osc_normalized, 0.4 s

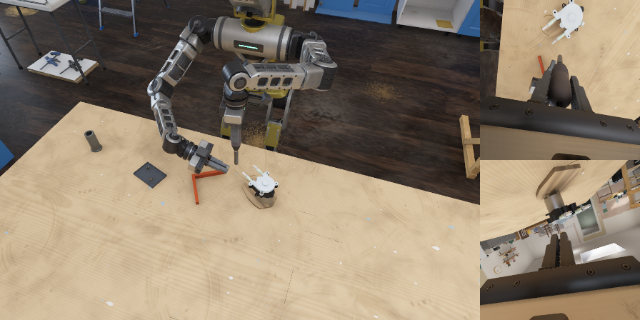R 523 50 123, 1 95 -31, -99 6 16, 4. L 523 95 310, 1 0 -100, 99 16 1, 32. Base. Camera 1172 332 1002, -61 -21 -76, -32 95 -1

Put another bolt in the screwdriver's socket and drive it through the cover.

[-0.016, 0.214, 0.008, 0.082, -0.180, 0.065, 1.00, 0.000, 0.000, 0.000, 0.000, 0.000, 0.000, 0.60, 0.000, 0.000, 0.000]
